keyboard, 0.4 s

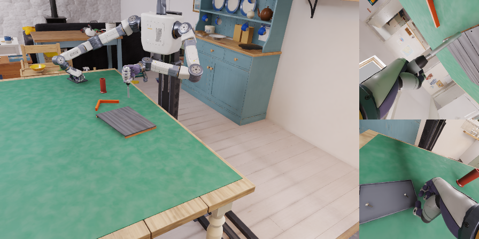R -744 719 1915, -6 97 26, 98 0 21, 5, tips 18 33 106, 18 61 108, 6 43 74, -10 40 66, -21 39 60. L -282 522 1469, 3 10 -99, 99 -11 1, 0, tips 35 -64 103, 20 -38 68, 5 -37 67, -9 -33 62, -22 -32 58. Base. Camera 733, 3 46 89, 100 -6 0

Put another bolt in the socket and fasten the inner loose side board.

R> a7 f5 w27
